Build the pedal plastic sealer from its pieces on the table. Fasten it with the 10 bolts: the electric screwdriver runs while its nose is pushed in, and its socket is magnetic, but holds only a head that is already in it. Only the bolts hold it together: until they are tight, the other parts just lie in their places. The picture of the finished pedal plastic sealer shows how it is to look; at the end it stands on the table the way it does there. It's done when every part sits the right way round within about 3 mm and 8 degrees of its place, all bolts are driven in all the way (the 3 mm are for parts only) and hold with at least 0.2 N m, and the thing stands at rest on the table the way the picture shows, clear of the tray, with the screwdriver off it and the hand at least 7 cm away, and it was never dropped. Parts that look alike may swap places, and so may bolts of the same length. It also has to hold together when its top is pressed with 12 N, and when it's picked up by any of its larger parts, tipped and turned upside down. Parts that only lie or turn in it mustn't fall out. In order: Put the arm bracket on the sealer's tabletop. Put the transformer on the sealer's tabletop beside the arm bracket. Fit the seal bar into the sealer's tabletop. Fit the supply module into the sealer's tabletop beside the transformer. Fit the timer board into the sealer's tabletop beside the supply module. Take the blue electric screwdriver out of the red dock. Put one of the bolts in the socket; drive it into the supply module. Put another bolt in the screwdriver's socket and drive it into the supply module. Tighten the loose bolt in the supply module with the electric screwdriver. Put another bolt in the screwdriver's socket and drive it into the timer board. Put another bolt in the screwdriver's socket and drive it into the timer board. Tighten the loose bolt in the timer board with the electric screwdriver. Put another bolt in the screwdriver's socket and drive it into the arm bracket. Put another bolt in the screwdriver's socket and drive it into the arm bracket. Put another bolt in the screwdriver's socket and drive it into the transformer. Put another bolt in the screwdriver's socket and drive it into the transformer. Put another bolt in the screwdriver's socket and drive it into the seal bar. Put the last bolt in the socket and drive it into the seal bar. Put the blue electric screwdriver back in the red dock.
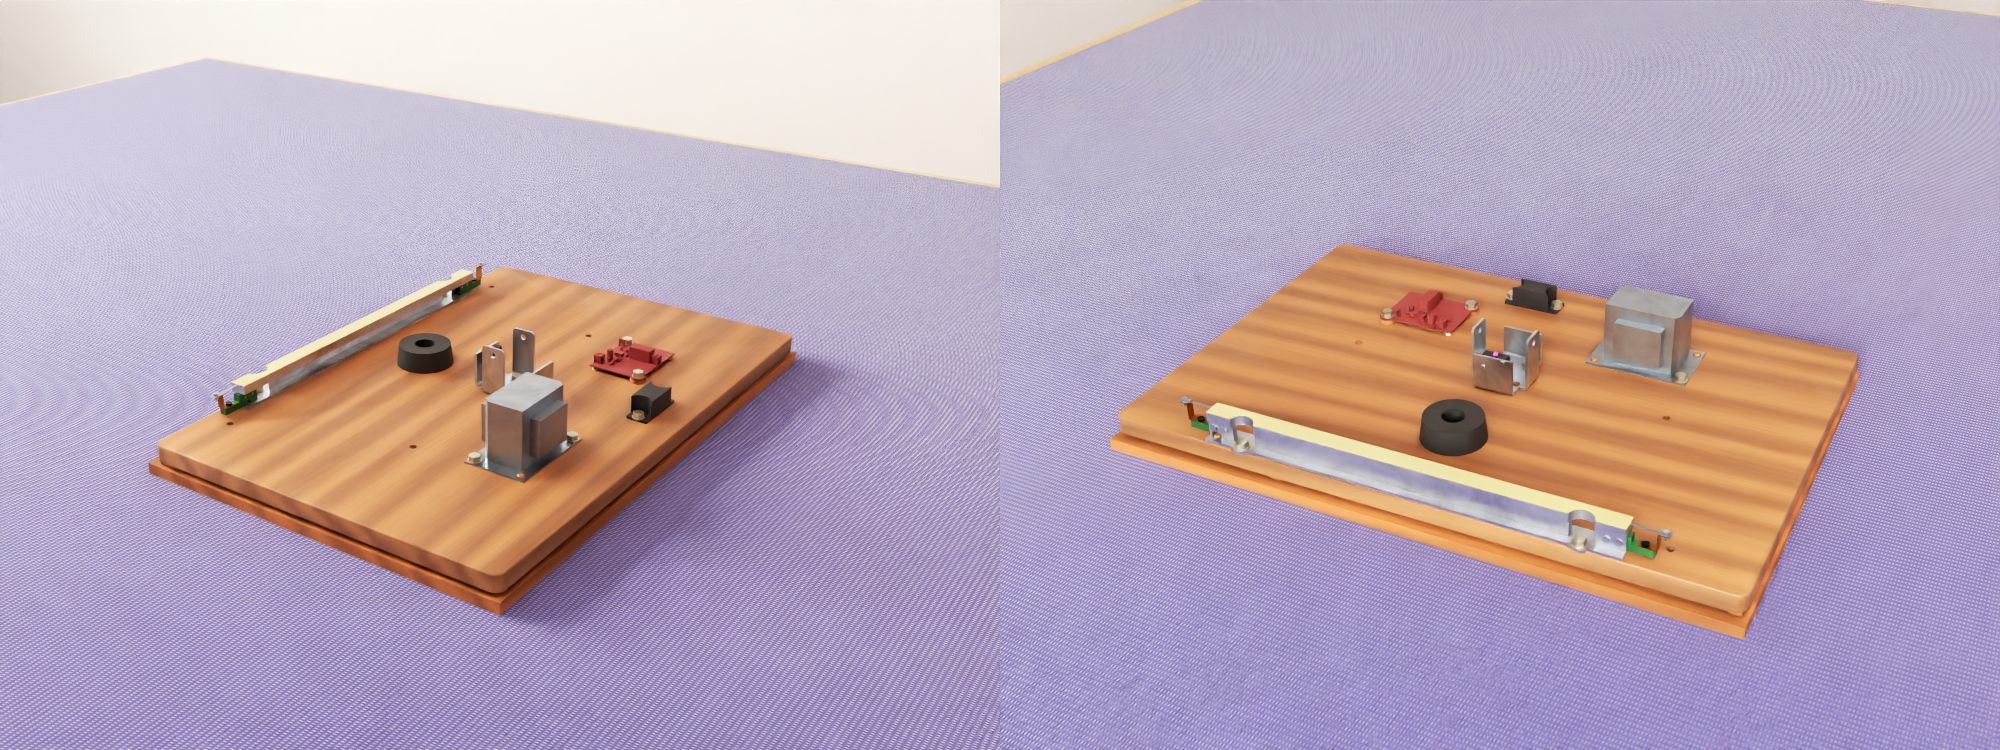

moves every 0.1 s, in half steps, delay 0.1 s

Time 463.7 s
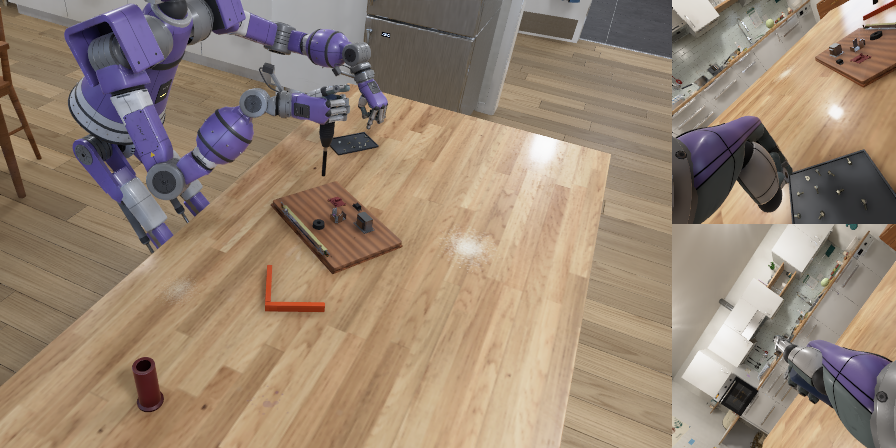C538 R517652577583497556556498417000t565595580i522549584m505546583r488545582e411706555 L544717663499600500435500576000t521456580i517453624m506456574r490460566e468676721

hold
hold
L500500500500500500500
hold
hold
hold
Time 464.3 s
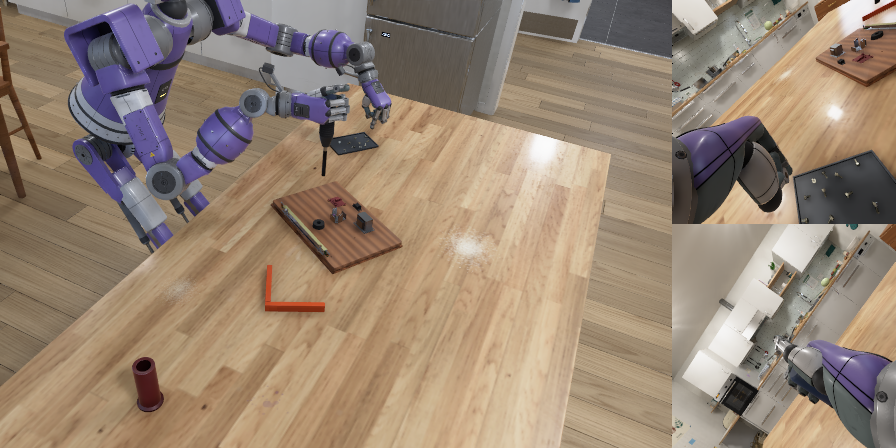C538 R517652577583497556556498417000t565595580i522549584m505546583r488545582e410706555 L544717663500600500435500576000t521456580i517453624m506456574r490460566e468676721

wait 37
Lt500499505i499493502
Lt499505525i498476505
Lt496527541i496459503
Lt495551536i499450498
Lt496548519i500462495
Lt498531502
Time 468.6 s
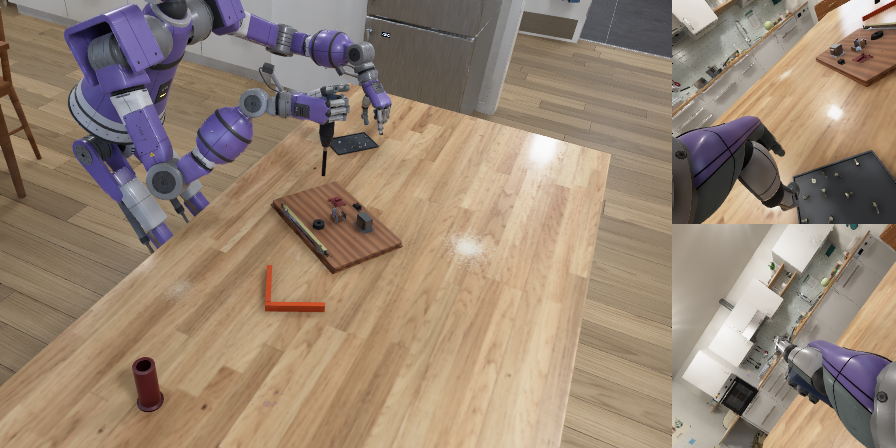C538 R517652577583497556556498417000t565595580i522549584m505546583r488545582e410706555 L544717663500600500435500576056t516500625i515401626m506456574r490460566e468676721

Lt499513498
hold
hold
hold
hold
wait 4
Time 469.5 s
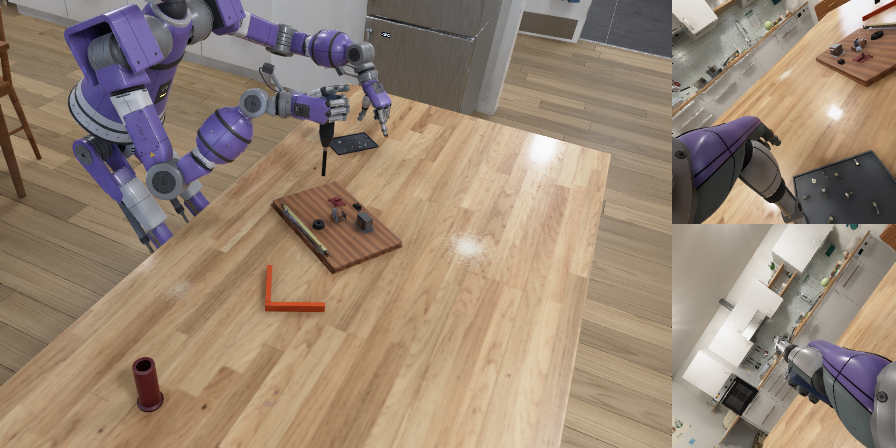C538 R517652577583497556556498417000t565595580i522549584m505546583r488545582e410706555 L544717663500600500435500576072t515512623i515394624m506456574r490460566e468676721

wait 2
Lt500495502i500502501
R500508500 L501508506t500489502i500507502
R500520500 L501516515499500498500t500485501i500511501
R501528502 L503526523495498496500i500512501
R501526502498502501500 L504532529495496494500i500512495
R499518503 L503532528495498494500i500512488
L502526521495498496500t500501497i501512483
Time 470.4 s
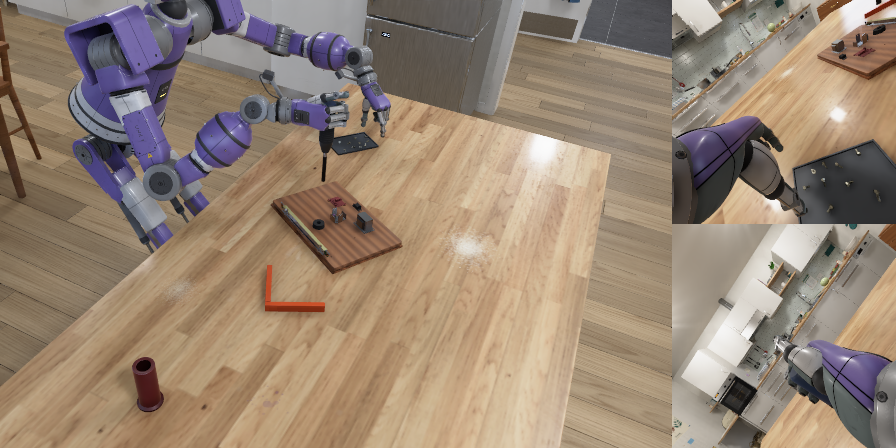C538 R517658577583497555555498417000t565595580i522549584m505546583r488545582e407708558 L545723668503600498434504575046t515495625i515413623m506456574r490460566e464677723

L500516513496498497500t500496493i501510487
Lt501490486i501510494
Lt501489484i501510499
Lt501490488i502512500
Lt501490495i502512500
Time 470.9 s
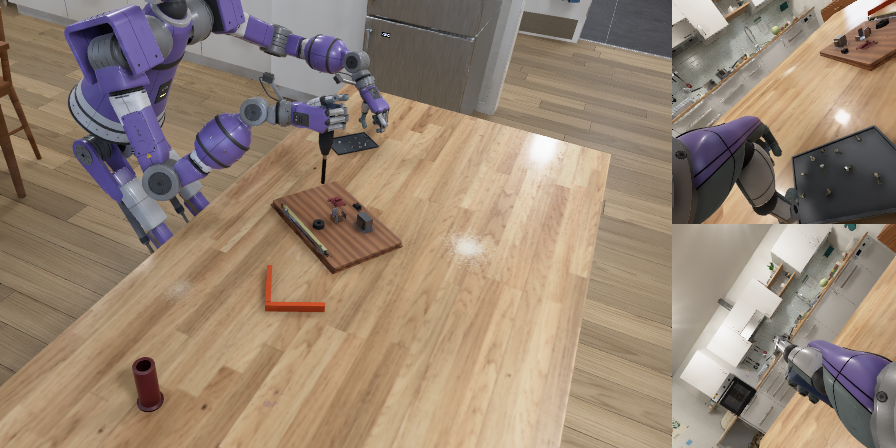C538 R517658577583497555555498416000t565595580i522549584m505546583r488545582e407708558 L545725670505600496433506574026t516485610i517430608m506456574r490460566e463678724

Lt501490498i501505500
Lt501490500i500505500
Lt501492500i500502500
Lt500492500
Lt499500499i500502499
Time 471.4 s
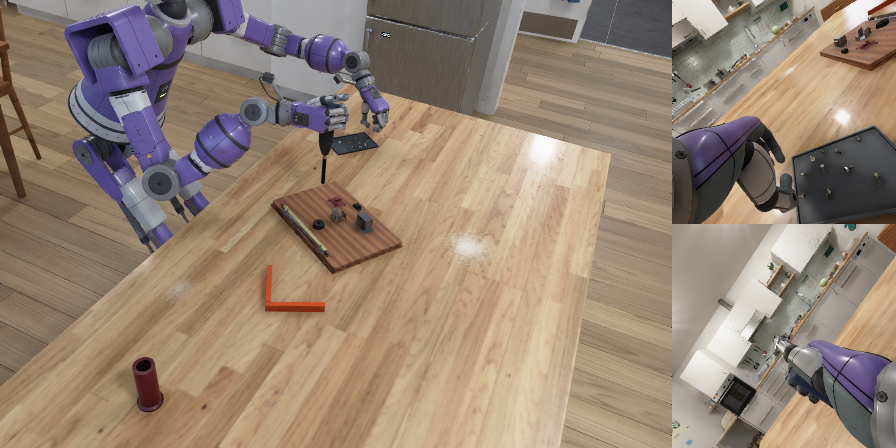C538 R517658577583497555555498416000t565595580i522549584m505546583r488545582e407708558 L545725670505600496433506574007t518470607i518440608m506456574r490460566e463678724

Lt500501498i501504498m500500498r500500498
Lt500499498i501506497m500500497r500500497
Lm500500497r500500497
Lm500500497r500500497
Lt501498499m500500497r500500497
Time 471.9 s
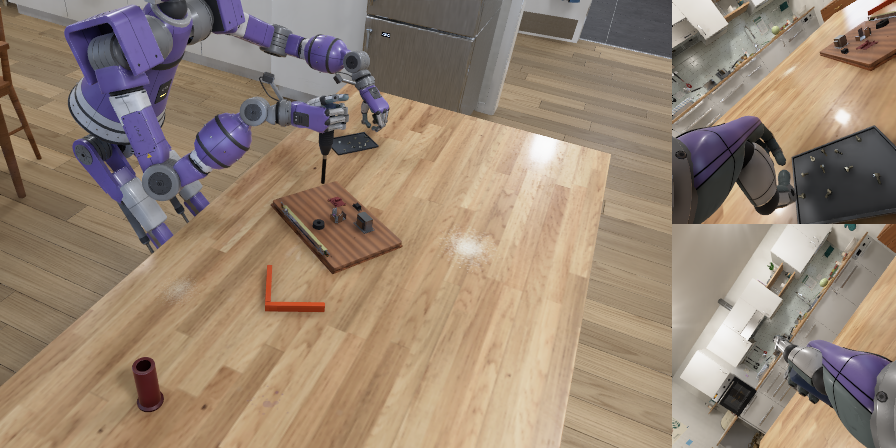C538 R517658577583497555555498416000t565595580i522549584m505546583r488545582e407708558 L545725670505600496433506574001t517467605i519446605m506456570r490460562e463678724

Lt500498501i499495503m500500502r500500504
Lt500498501m500500502
Lt500499502m500499503
Lt500500501m500500502
Lm500500502
hold
